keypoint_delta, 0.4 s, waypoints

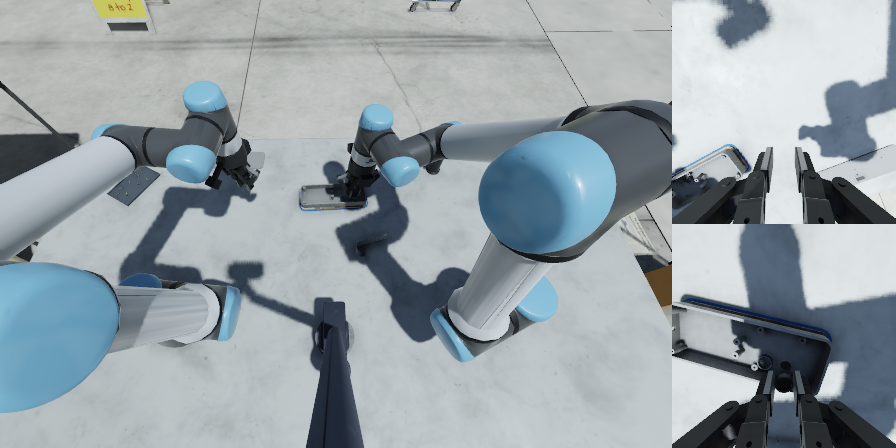R 57 778 526, -13 99 -4, 95 14 26, 20. L -257 684 489, 0 100 0, -90 0 44, 24. Camera 845, 0 89 46, 100 0 0

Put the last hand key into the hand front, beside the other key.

R499517502506502502493500499 L500500500
